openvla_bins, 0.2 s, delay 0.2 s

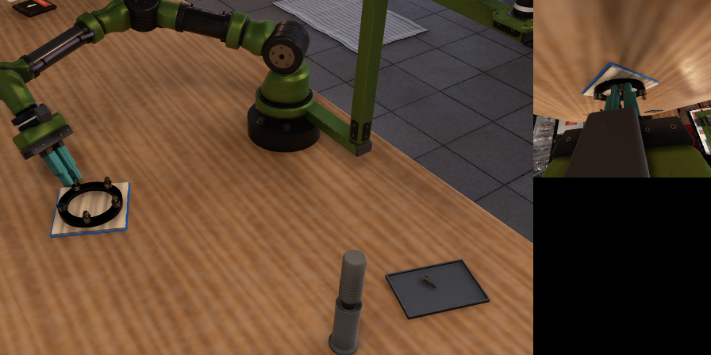R -391 0 1204, 48 84 25, 58 -51 64, 11. Camera 802, 0 -78 -63

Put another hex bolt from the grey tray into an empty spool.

128 128 128 128 128 128 80
